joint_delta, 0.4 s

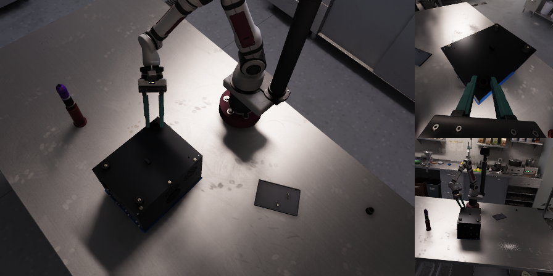R joints 40 16 125 41 67 30, 352 -63 201, 46 55 -70, 77 -64 0, 31. Camera 618 413 1078, -35 -33 -88, -73 68 4

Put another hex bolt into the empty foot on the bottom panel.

R497472486471526534500
